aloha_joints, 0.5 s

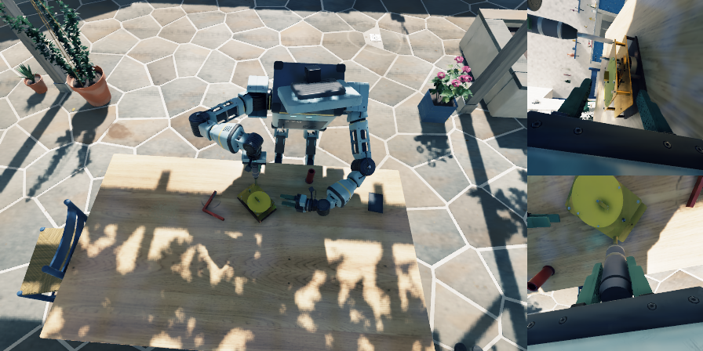R joints 127 53 -81 119 -78 101 -113, 435 -235 1004, -1 1 -100, 0 -100 -1, 34. L joints 83 17 -71 68 139 -55 -2, 516 -83 838, -22 -96 -17, 4 16 -99, 66. Torso joints 378. Base. Camera 1157 -151 2187, -50 -3 -86, -6 100 0
[1.454, 0.301, -1.248, 1.192, 2.424, -0.958, -0.029, 0.60, 2.224, 0.932, -1.416, 2.069, -1.359, 1.759, -1.972, 0.31, 0.378, 0.000, 0.000, 0.000]

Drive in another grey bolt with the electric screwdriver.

[1.455, 0.300, -1.248, 1.190, 2.424, -0.959, -0.028, 0.60, 2.216, 0.932, -1.422, 2.070, -1.370, 1.754, -1.974, 0.22, 0.378, 0.000, 0.000, 0.000]
